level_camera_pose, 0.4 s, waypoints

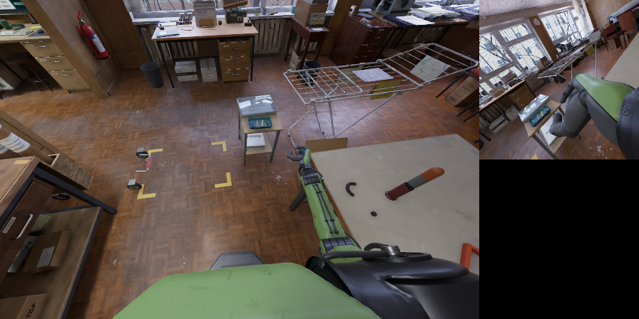R 273 646 531, -52 41 75, 79 -12 61, 14, tips 17 26 106, 17 67 108, 7 43 74, -10 40 66. Base. Head -5 54. Camera 1470, 0 81 59, 100 0 0
R568661383448541575579488561014t500500500i500500500m500500500r500500500 B500500500 E500500

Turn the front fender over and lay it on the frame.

R582661377450541576581490558013t500501501 B500500541
